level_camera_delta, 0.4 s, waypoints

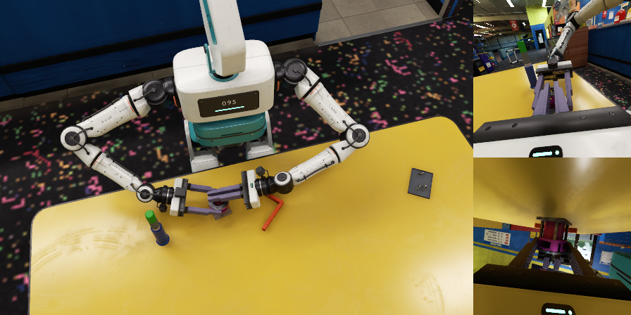R -129 1317 665, 97 23 -5, 5 0 100, 72. L -152 1282 669, -98 19 -9, -8 3 100, 11. Base. Camera 1379, -4 84 54, 100 5 0

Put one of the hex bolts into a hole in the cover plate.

R499500500500500500493 L500504500500500500489 B500500500
